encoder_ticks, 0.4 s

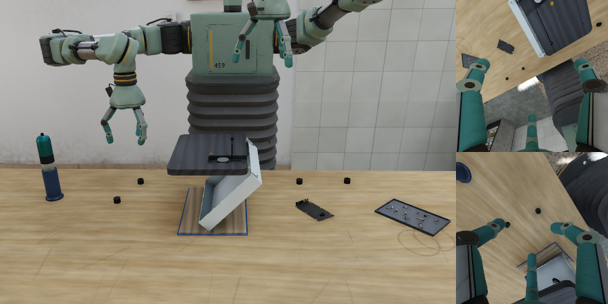R joints 86 59 -85 124 -128 114 98, 404 -278 158, 0 0 -100, -32 95 0, 80, tips 0 -58 147, 38 22 146, -38 22 146. L joints 118 27 -88 99 -107 125 -59, 441 100 380, 0 0 -100, 0 -100 0, 142, tips 0 82 147, 71 -41 147, -71 -41 147. Torso joints 330. Base. Camera 1417 38 515, -93 -4 -37, -4 100 -1
3029,2721,1086,3457,590,3339,3169,80,0,-58,147,38,22,146,-38,22,146,3390,2355,1049,3171,835,3469,1376,142,0,82,147,71,-41,147,-71,-41,147,330,0,0,2048

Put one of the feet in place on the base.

2910,2726,1043,3484,514,3225,3142,46,0,-35,147,25,14,146,-25,14,146,3390,2355,1049,3171,834,3469,1376,142,0,82,147,71,-41,147,-71,-41,147,330,0,0,2048
